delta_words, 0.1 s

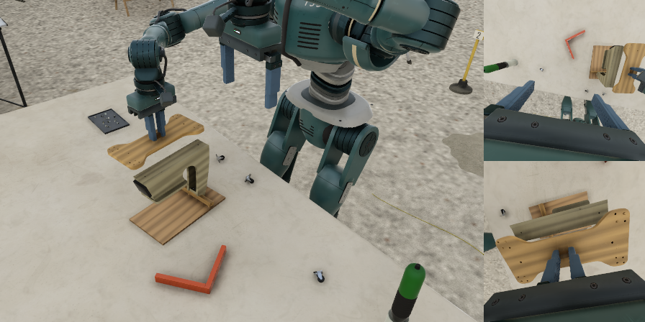R -214 569 884, 0 100 0, -66 0 -75, 17. L 12 338 674, 0 100 0, -61 0 79, 110. Base. Camera 800, 0 60 80, 100 0 0

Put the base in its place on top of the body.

R right 10 down 6 near 9 close 17 L right 0 tipaway 0
